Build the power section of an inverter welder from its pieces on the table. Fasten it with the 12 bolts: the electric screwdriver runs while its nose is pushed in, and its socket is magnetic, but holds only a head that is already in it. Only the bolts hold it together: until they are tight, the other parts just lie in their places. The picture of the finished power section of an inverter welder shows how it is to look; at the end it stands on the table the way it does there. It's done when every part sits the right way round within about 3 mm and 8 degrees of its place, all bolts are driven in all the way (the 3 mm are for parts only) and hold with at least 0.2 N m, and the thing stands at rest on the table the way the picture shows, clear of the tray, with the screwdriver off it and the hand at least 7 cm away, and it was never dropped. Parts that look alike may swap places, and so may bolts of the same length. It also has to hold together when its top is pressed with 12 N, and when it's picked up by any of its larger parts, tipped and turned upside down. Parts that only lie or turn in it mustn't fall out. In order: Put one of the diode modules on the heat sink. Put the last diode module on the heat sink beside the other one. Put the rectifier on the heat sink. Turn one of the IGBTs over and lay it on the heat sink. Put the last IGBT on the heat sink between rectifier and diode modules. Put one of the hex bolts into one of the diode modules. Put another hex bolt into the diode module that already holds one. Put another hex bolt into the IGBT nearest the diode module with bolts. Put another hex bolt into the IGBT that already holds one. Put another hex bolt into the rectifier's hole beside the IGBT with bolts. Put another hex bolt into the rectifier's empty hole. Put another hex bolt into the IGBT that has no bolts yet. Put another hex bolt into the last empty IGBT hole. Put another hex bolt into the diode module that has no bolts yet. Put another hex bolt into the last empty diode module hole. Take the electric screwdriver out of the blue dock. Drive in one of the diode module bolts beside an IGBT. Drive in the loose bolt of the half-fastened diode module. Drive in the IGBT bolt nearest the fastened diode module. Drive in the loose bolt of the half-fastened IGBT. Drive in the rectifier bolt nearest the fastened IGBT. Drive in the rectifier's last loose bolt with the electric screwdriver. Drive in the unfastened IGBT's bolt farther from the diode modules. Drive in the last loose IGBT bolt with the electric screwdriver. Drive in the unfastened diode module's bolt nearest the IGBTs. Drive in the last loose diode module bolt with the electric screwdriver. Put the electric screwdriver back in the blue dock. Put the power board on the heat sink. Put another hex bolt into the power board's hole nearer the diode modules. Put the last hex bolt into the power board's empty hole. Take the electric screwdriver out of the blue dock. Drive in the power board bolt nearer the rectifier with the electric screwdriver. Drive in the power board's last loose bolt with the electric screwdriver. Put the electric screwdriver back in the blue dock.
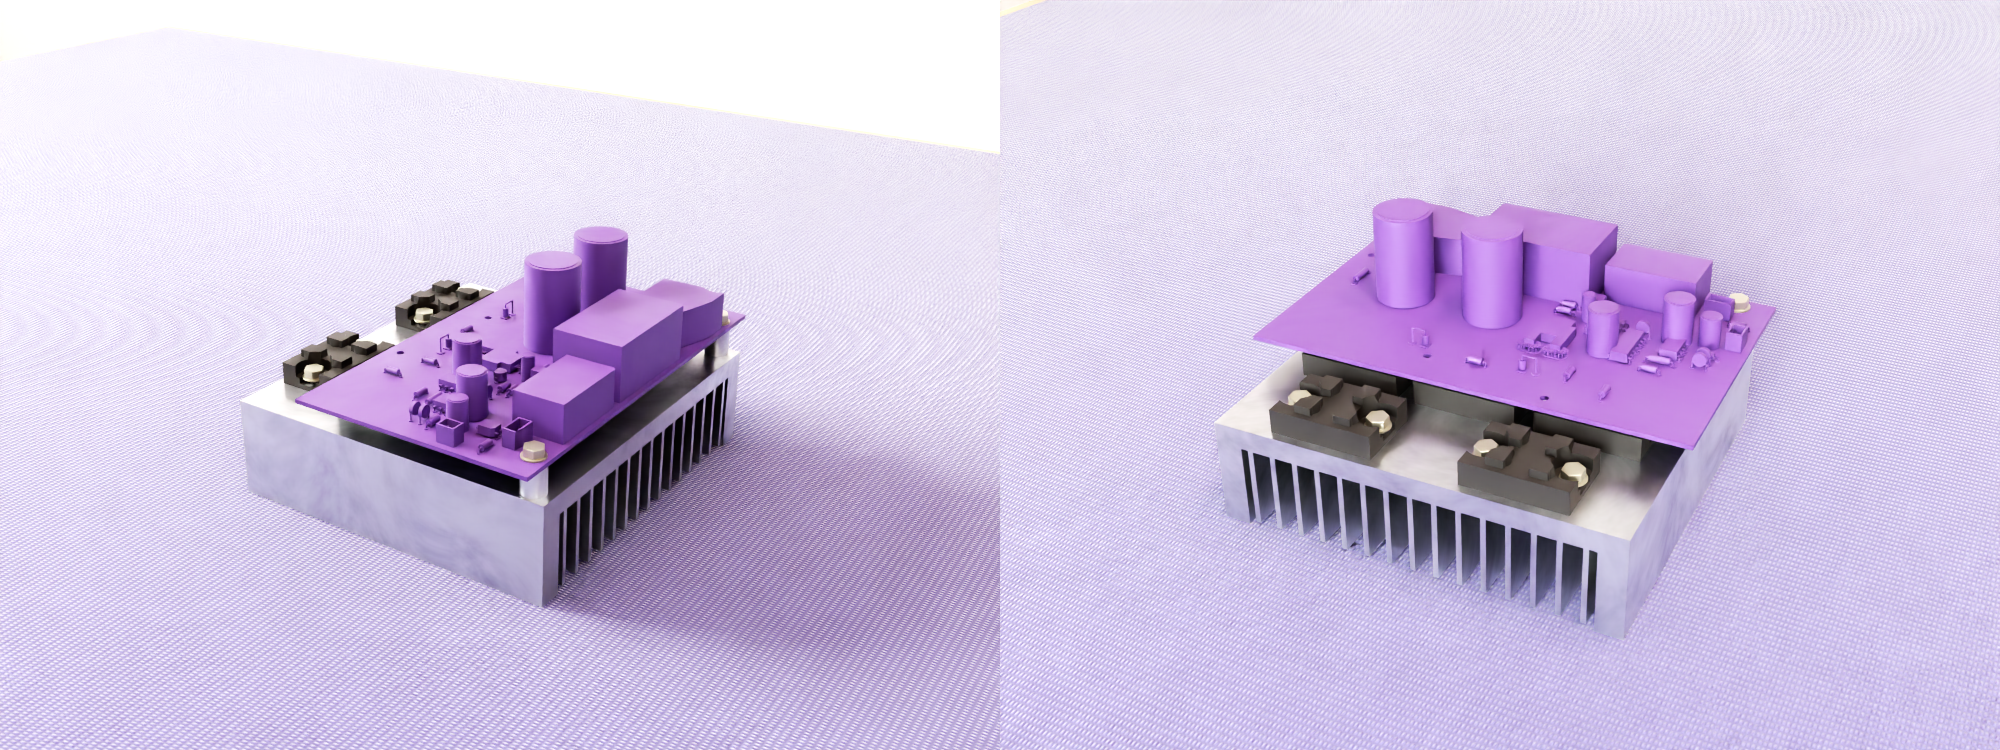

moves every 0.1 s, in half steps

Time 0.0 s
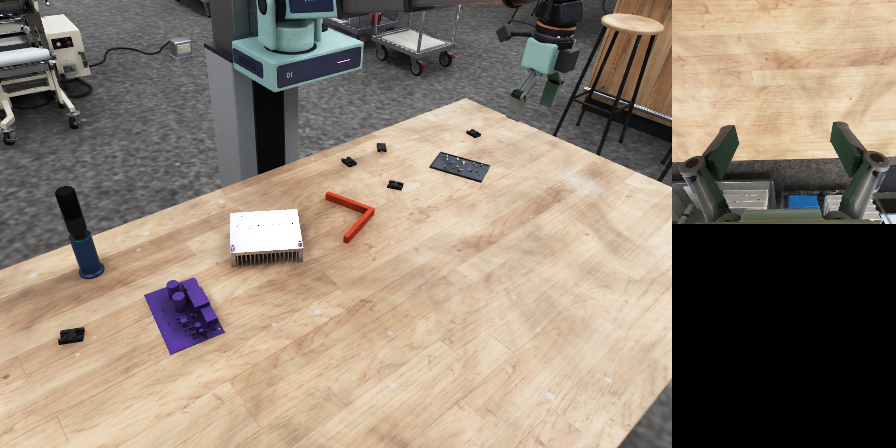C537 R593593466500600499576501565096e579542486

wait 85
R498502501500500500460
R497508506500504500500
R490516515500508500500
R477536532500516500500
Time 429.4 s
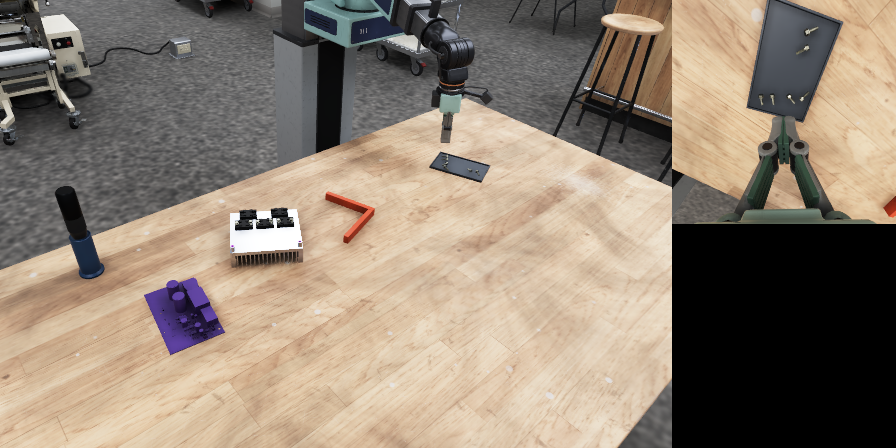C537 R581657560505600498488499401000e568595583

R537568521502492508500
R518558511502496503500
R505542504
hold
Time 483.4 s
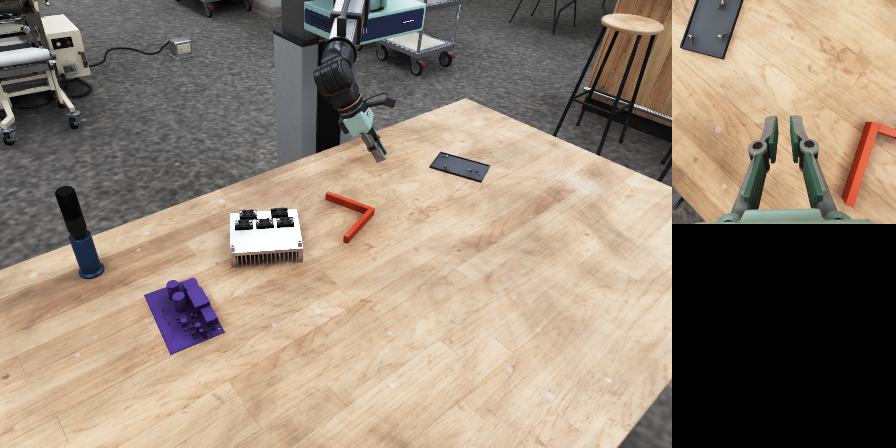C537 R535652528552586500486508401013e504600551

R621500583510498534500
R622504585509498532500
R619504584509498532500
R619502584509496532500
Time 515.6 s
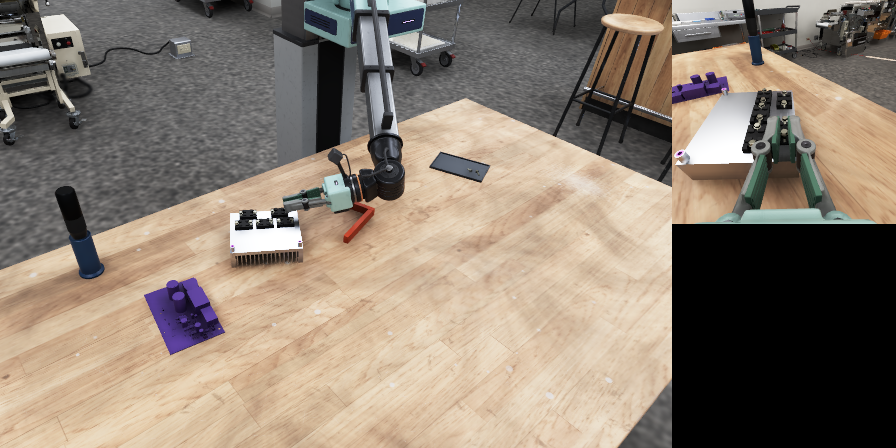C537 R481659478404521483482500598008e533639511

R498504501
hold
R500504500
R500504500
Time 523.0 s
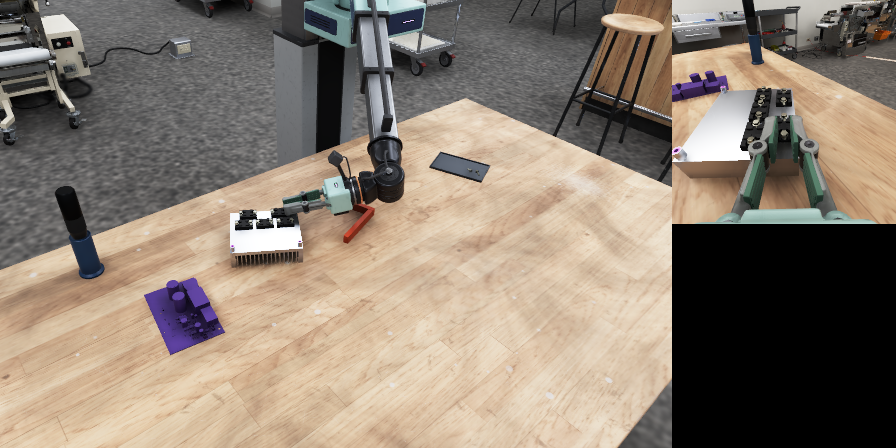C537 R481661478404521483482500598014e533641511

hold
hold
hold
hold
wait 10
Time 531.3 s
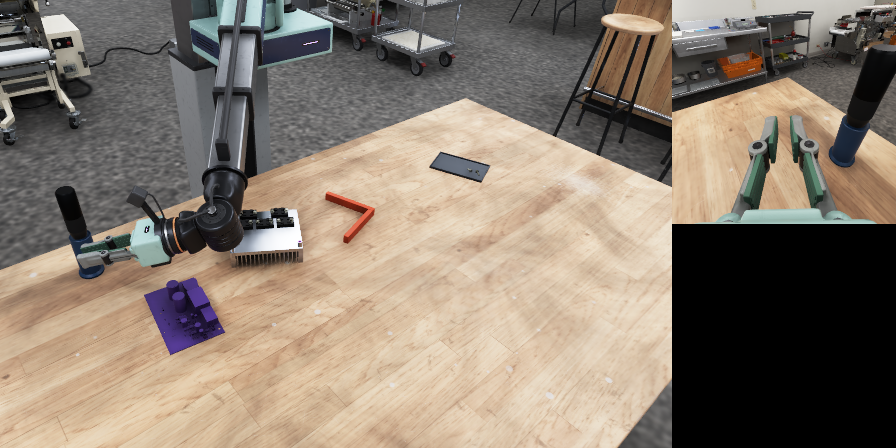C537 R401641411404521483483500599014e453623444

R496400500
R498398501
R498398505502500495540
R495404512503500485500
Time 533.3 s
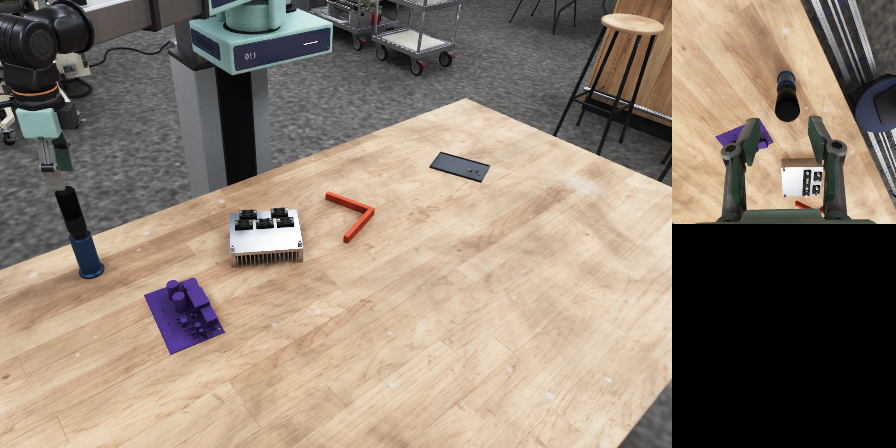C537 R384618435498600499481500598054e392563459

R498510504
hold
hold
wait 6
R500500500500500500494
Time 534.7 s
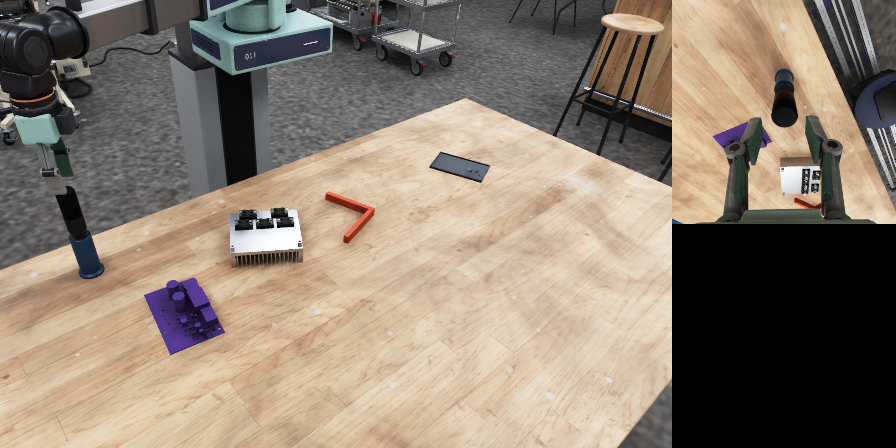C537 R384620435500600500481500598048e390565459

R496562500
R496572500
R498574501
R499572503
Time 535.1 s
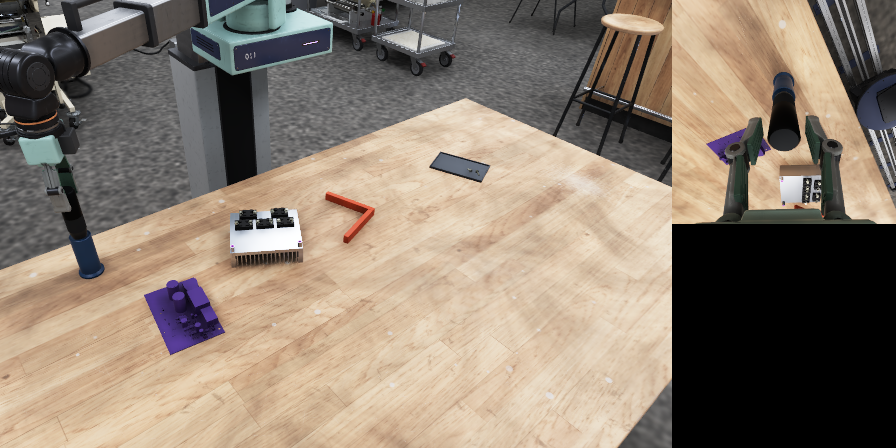C537 R383631435502600501481500598048e389574459

R501560502
R503544501
R503528501
hold
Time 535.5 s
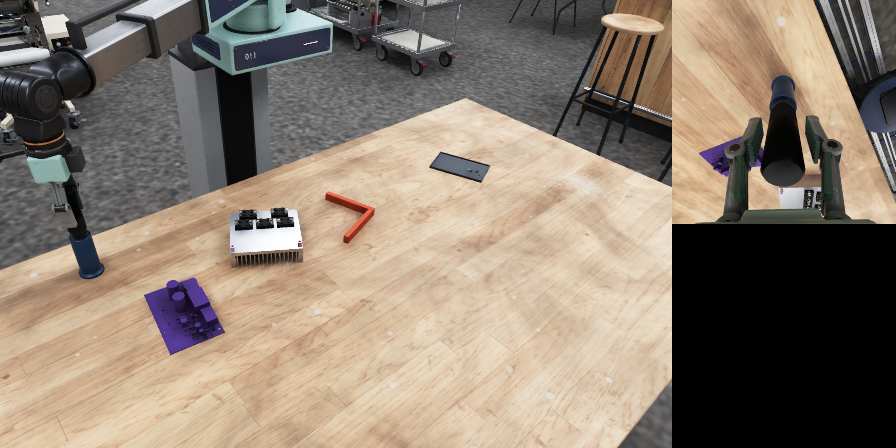C537 R383639436502600501481500598048e389582459

hold
hold
R500500500500500500467
hold
hold
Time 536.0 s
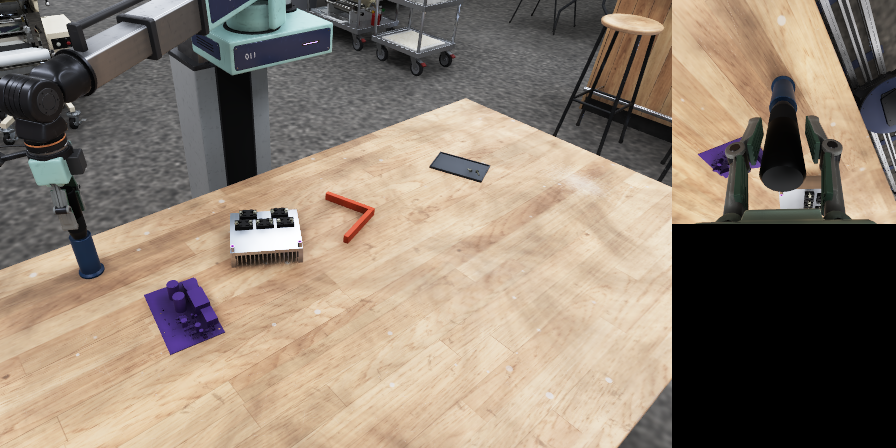C537 R383640436502600501481500598042e389582459

hold
hold
hold
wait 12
R500492500
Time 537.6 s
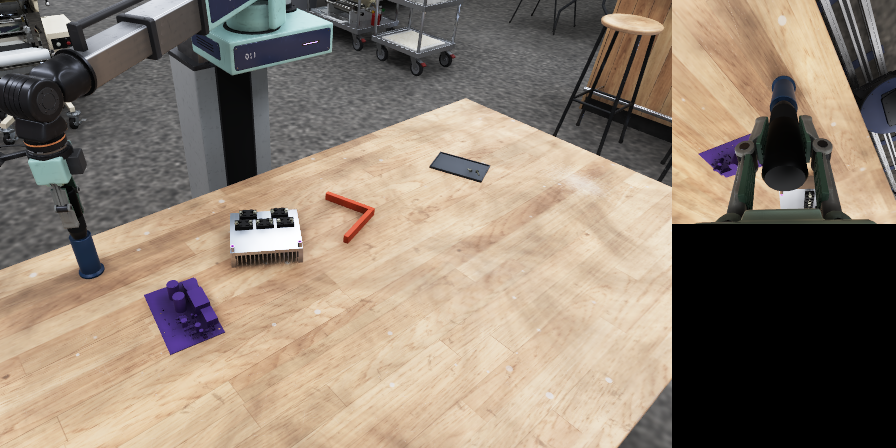C537 R383640436502600500481500598033e389582459

R500482500
R500456500
R498430501
R498410501
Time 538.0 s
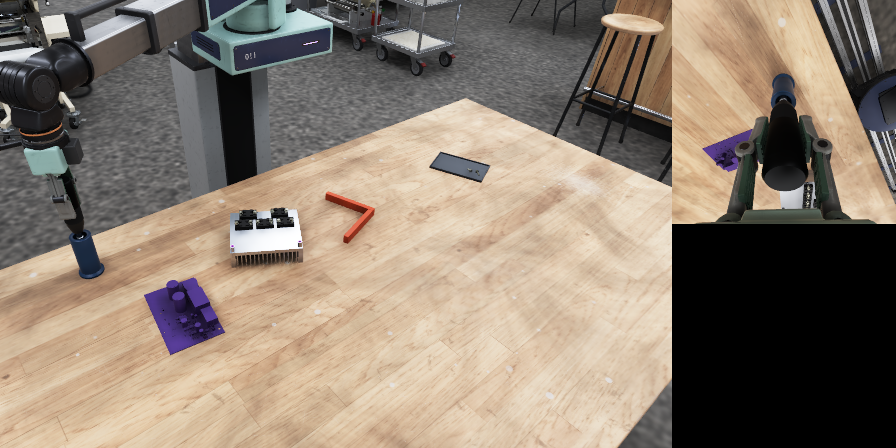C537 R383633436502600501481500598033e389578459

R499402503
R503396501
R508396502
R525406504
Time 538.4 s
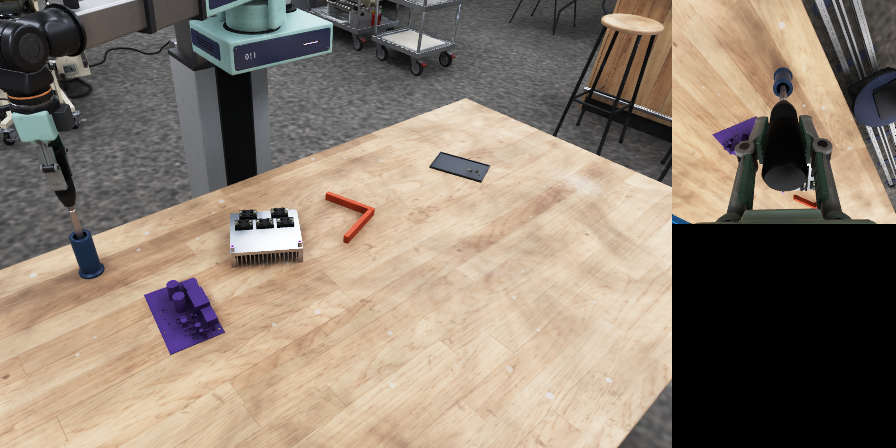C537 R383619436502600501481500598033e389564459

R546422513
R576450521
R600474531
R619496541
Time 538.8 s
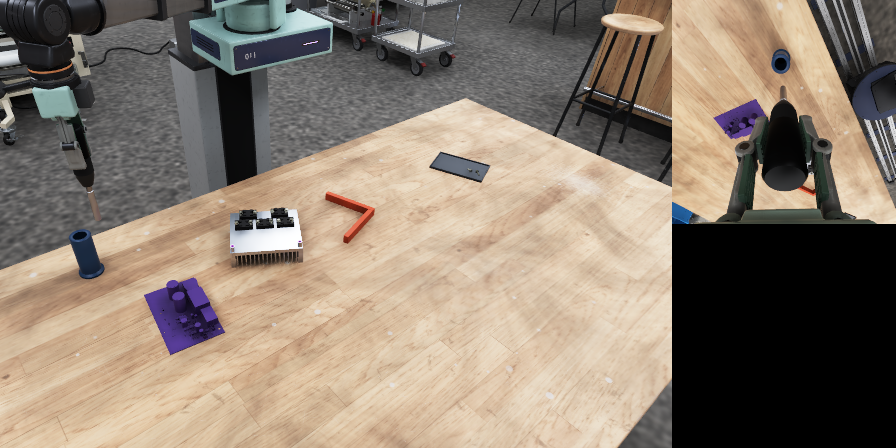C537 R395610439502600501481500598033e398556462

R631506545
R637514547498500501500
R637518547
R637516547
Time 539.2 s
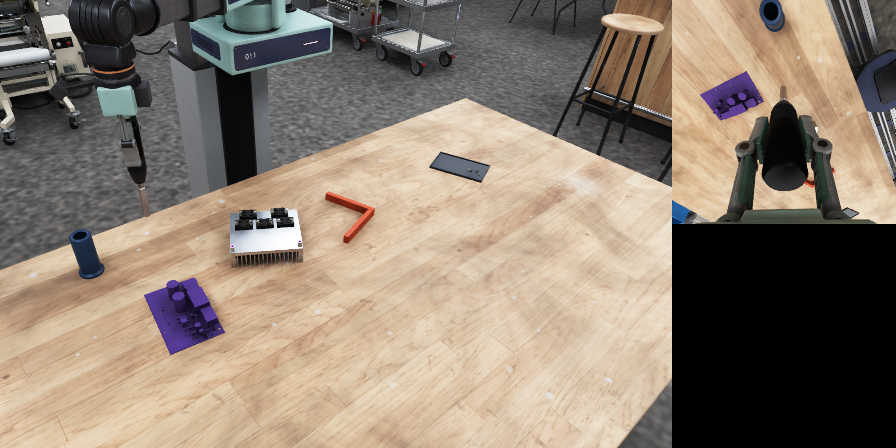C537 R416612447501600500482500598033e417557470

R636512545501500502500
R634508546
R632506547
R635510548
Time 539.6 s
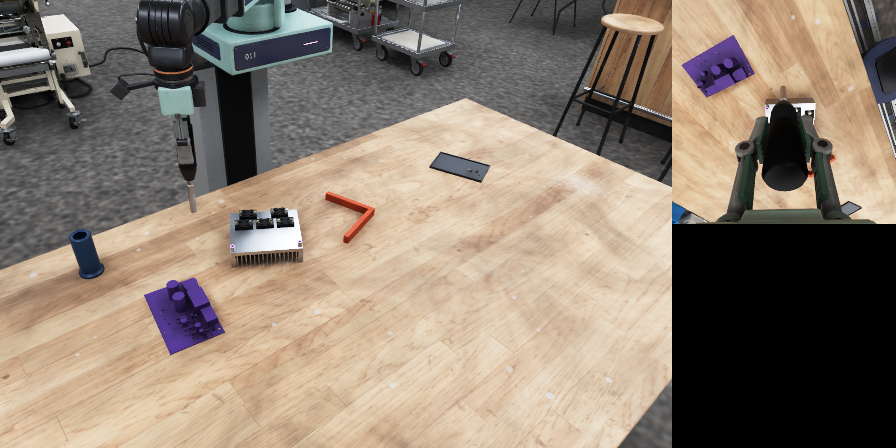C537 R435614453500600500481500598033e436559478

R638514549
R639516548
R639516548500500500500
R638512549
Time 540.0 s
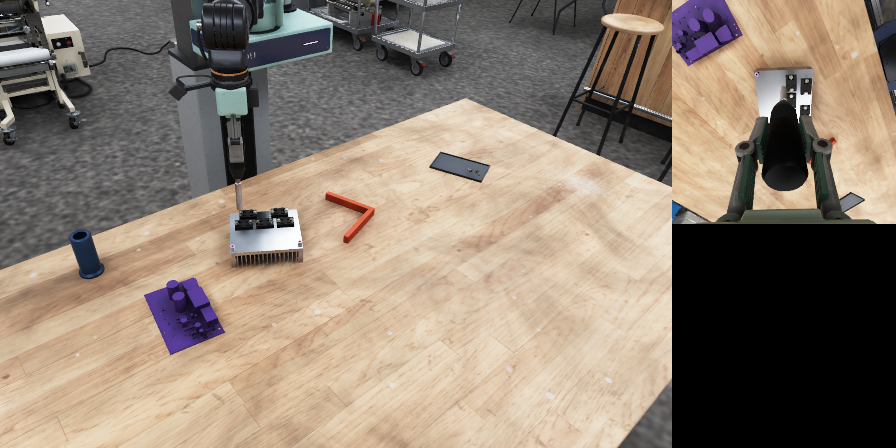C537 R457616461500600500481500598033e454561485

R635508548
R625506542
R609506535500500500500
R584508526
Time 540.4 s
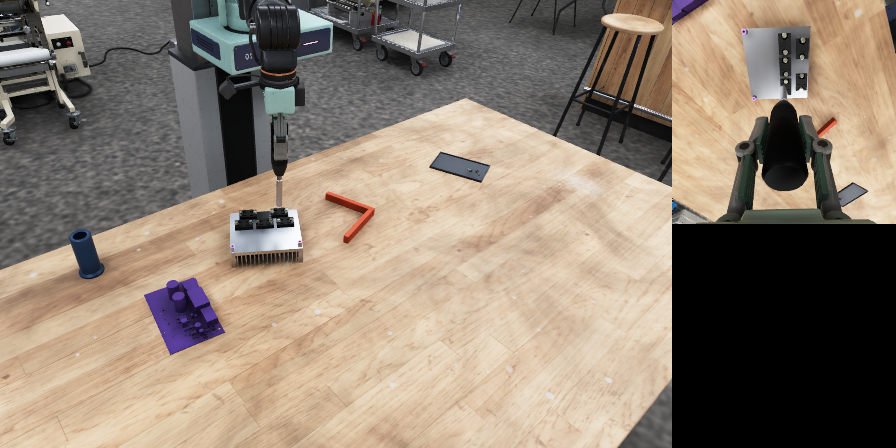C537 R479618468499600500481500598033e471563492

R558508518
R534506511
hold
hold
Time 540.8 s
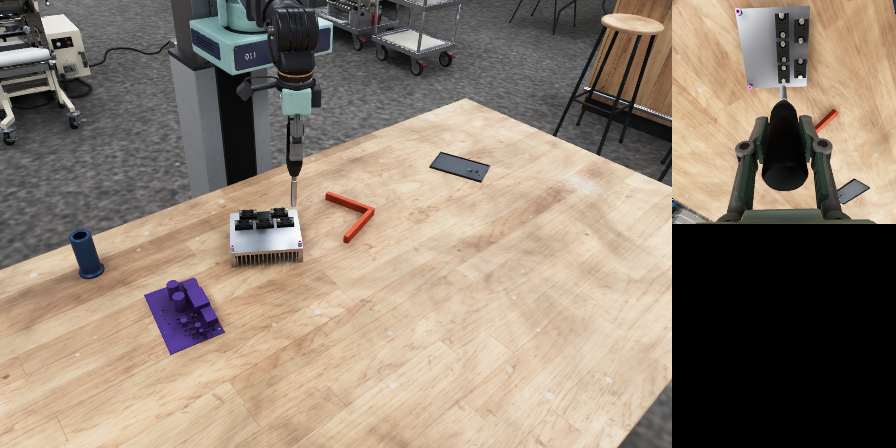C537 R484619470499600500482500598033e478564494

hold
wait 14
R493500499
R485504497
R472510495499500498500
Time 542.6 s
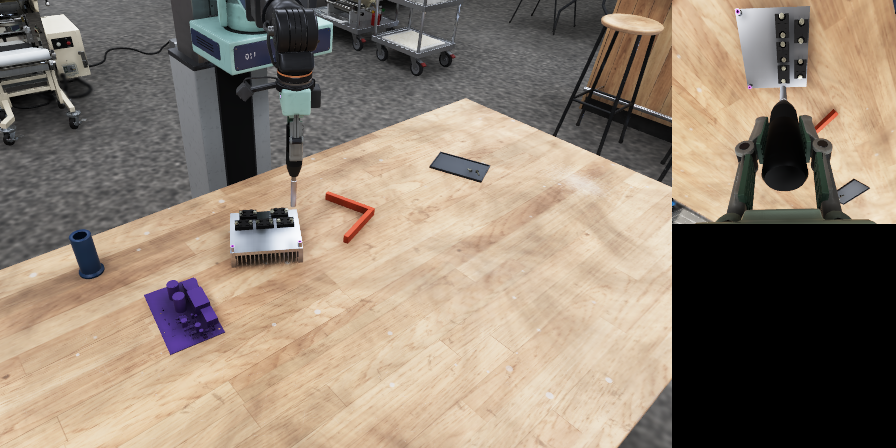C537 R483619470500600500481500598033e477564494

R462516494501500497500
R456524495
R459530496
R469530497
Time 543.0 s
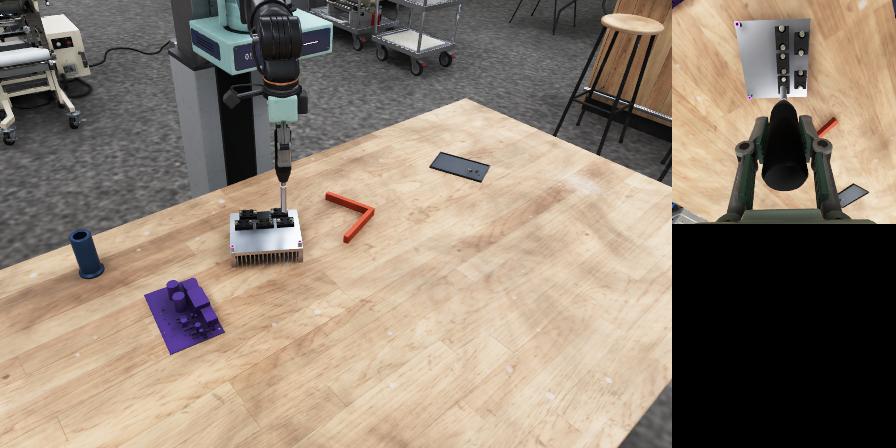C537 R477623469501600500481500598033e471567493

R481526499
R491516500500500500500
hold
hold
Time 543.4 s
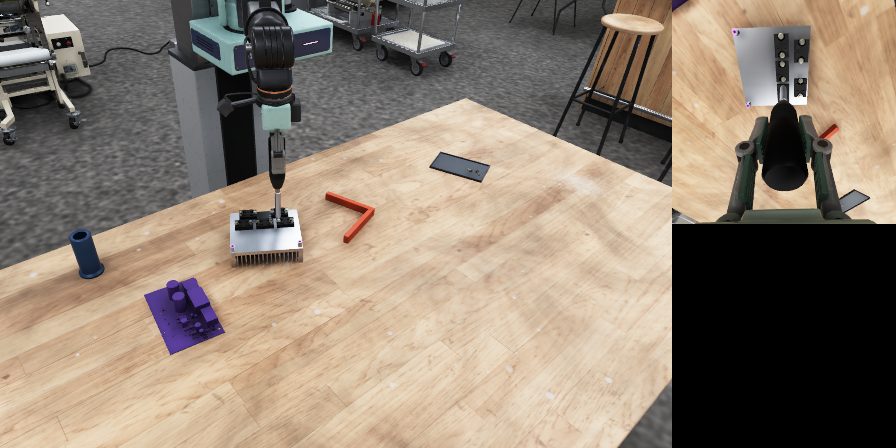C537 R475627469501600500481500598033e469570493

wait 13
R500500500
R500504500
R502510499
R502514499
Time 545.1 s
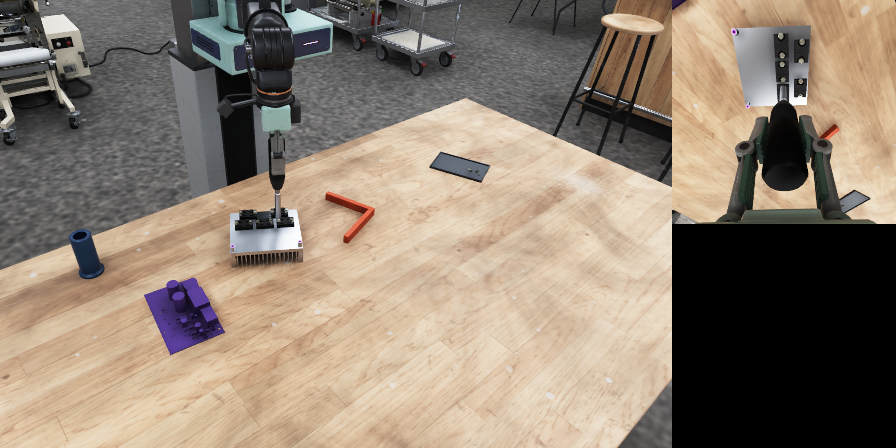C537 R475627469501600500481500598033e469571493

R500518500
R500516500
R500516500
R500512500
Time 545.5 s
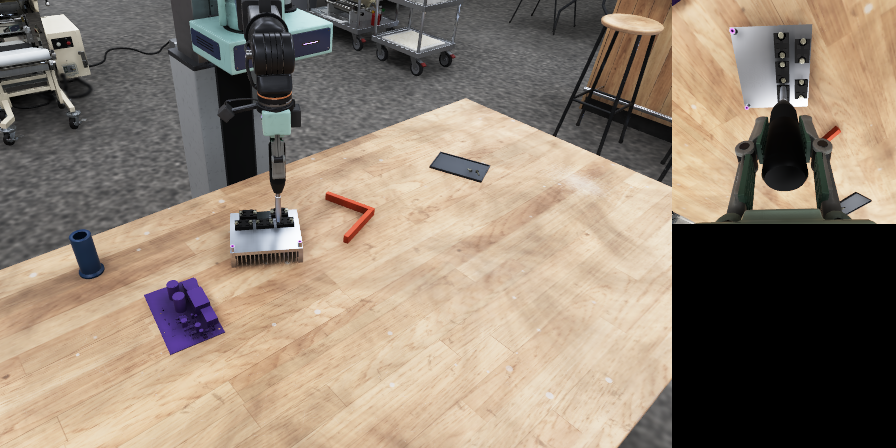C537 R475629469501600500481500598033e469573493

hold
R500508500
hold
hold
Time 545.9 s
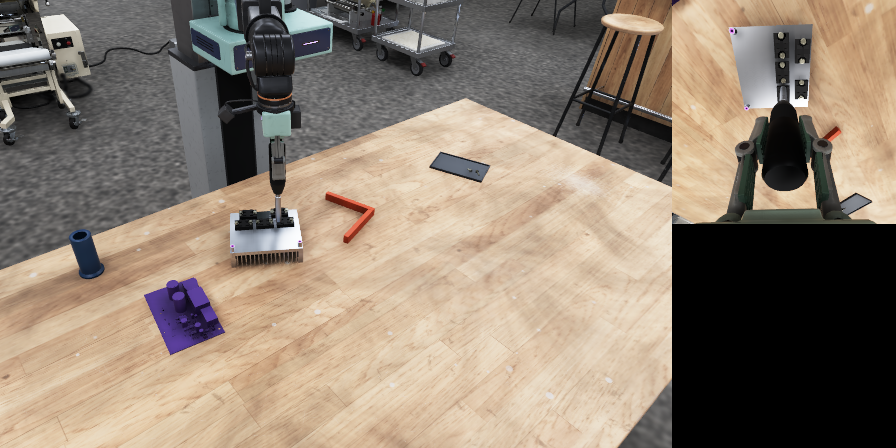C537 R475630469501600500481500598033e469573493

hold
R500508500
hold
R500508500
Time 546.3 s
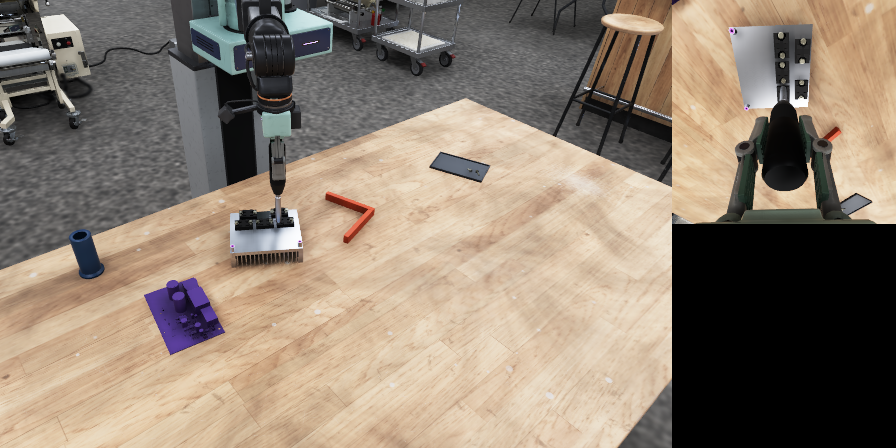C537 R475630469501600500481500598033e469573493

R500508500
hold
R500508500
R500508500
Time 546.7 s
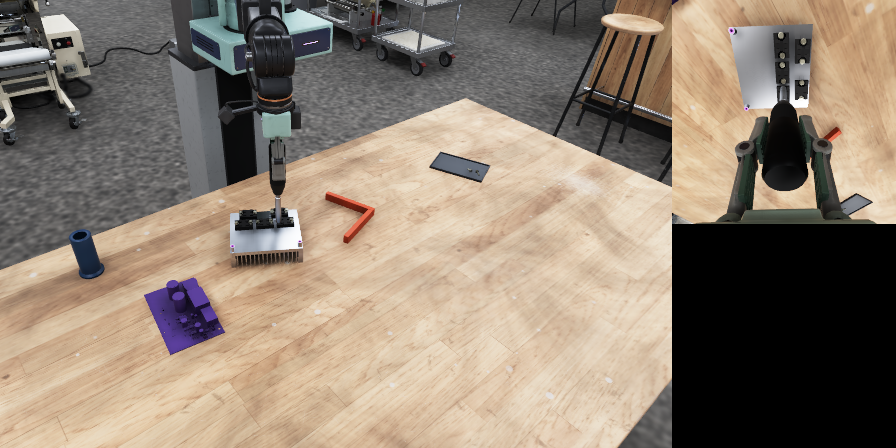C537 R475630469501600500481500598033e469574493

hold
R500508500
hold
R500508500
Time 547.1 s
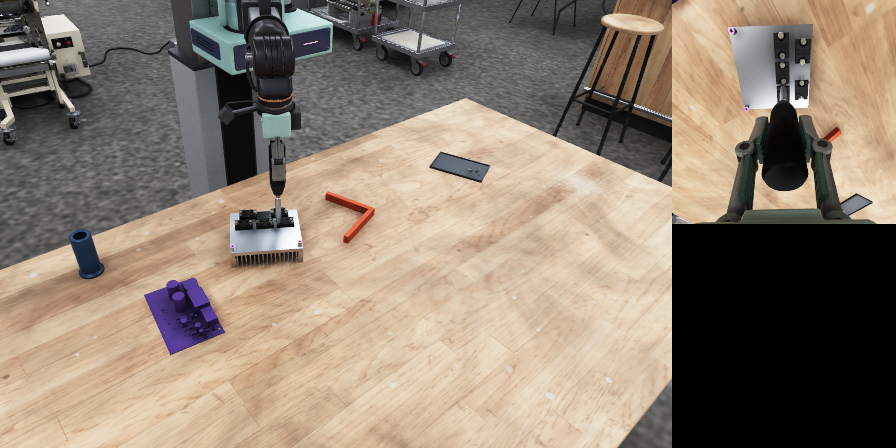C537 R475631469501600500481500598033e469574493

hold
R500508500
hold
R500508500
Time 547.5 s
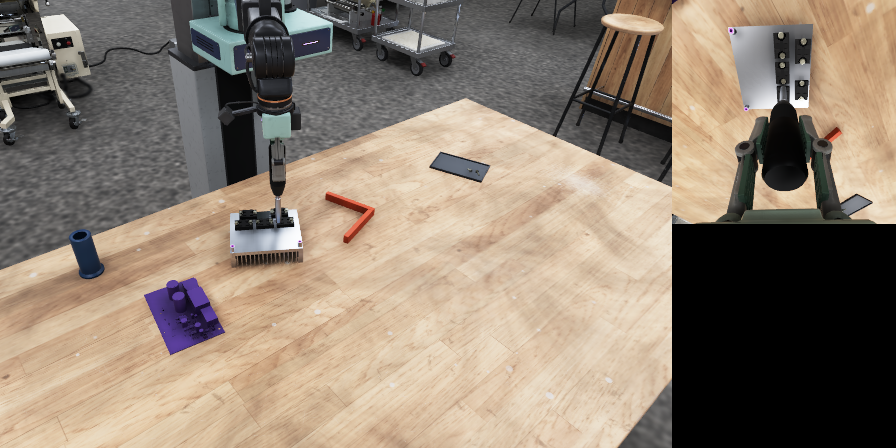C537 R475631469501600500481500598033e469574493

hold
R500508500
hold
R500508500
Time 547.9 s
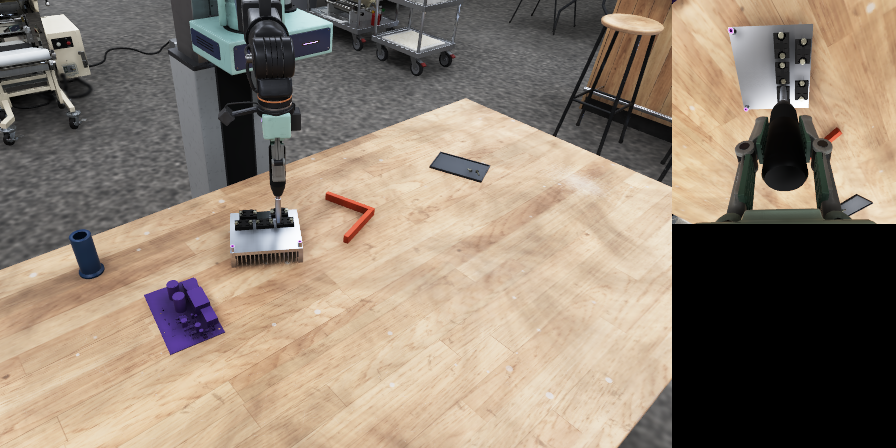C537 R475631469501600500481500598033e469574493

hold
hold
hold
R500508500
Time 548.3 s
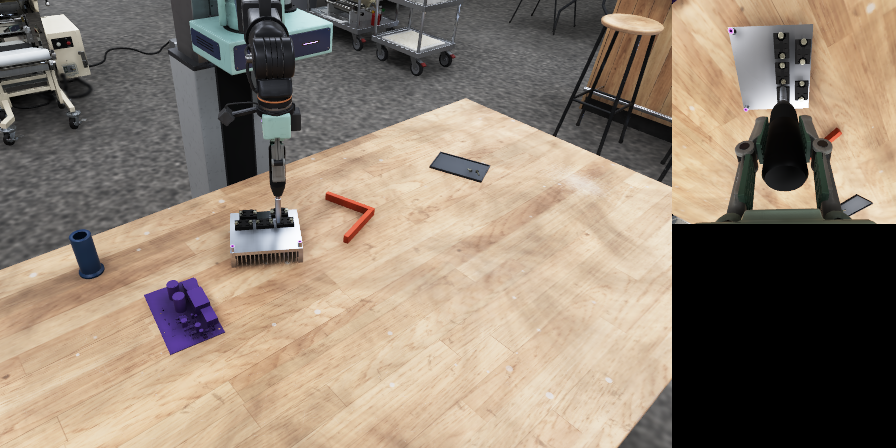C537 R475631469501600500481500598033e469574493

hold
hold
R500508500
hold
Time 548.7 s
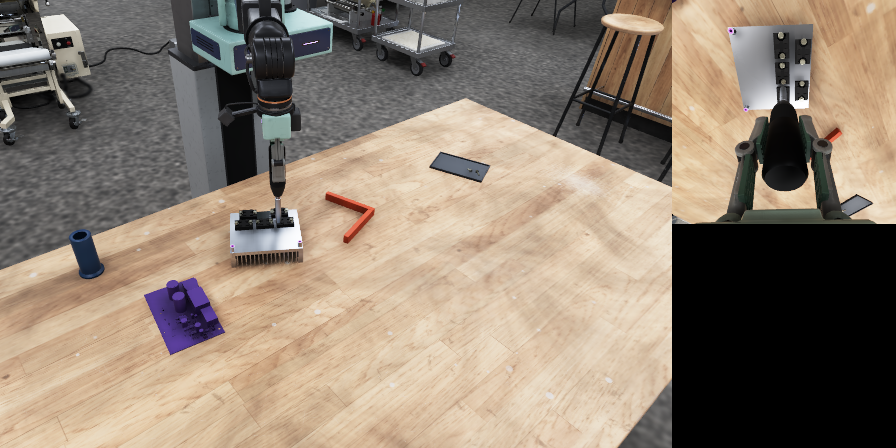C537 R475631469501600500481500598033e469574493

hold
hold
hold
hold
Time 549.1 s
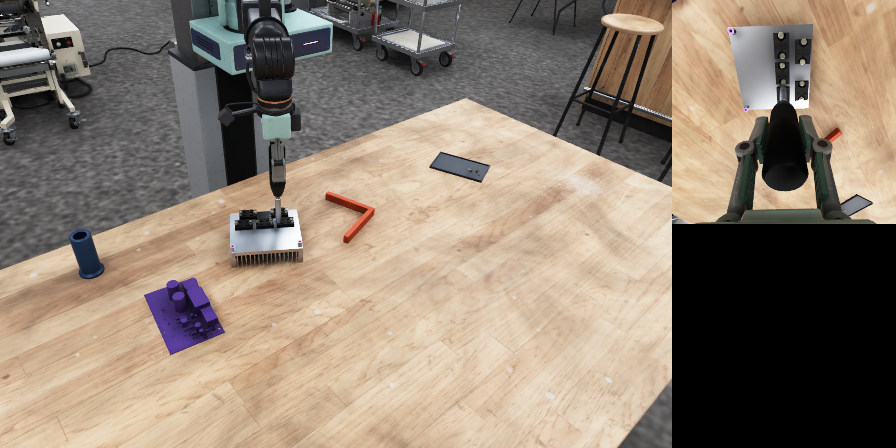C537 R475631469501600500481500598033e469574493

hold
hold
hold
hold
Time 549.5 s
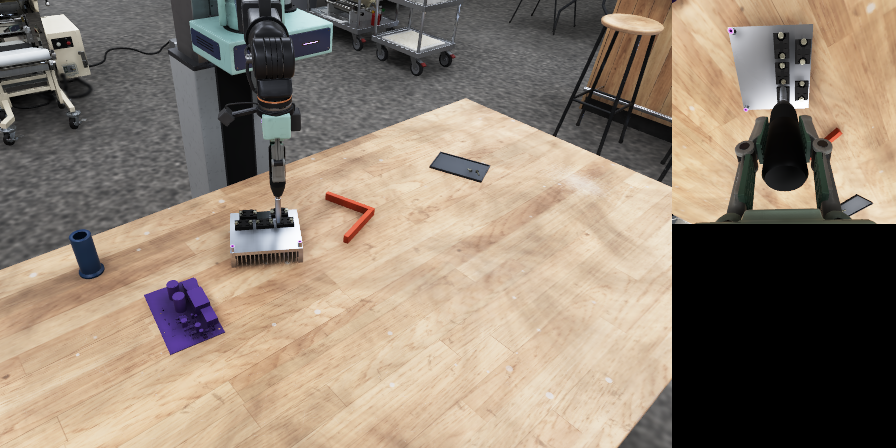C537 R475631469501600500481500598033e469574493

hold
hold
hold
hold
hold
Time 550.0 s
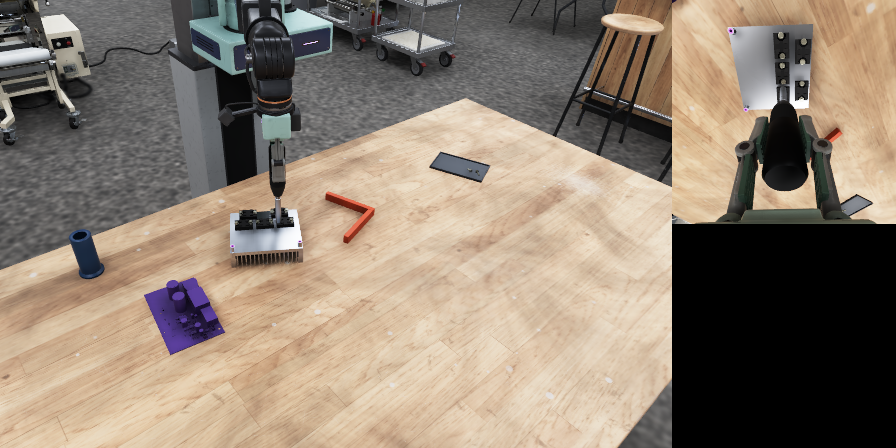C537 R475631469501600500481500598033e469574493

hold
hold
hold
hold
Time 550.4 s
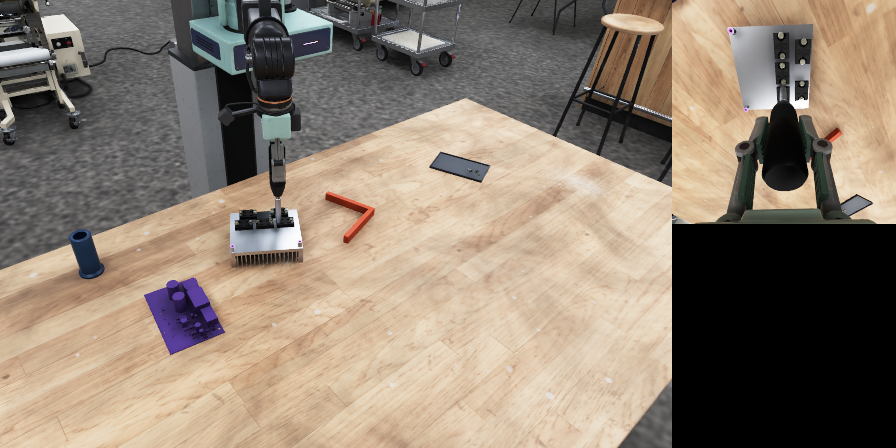C537 R475631469501600500481500598033e469574493

hold
hold
hold
hold
hold
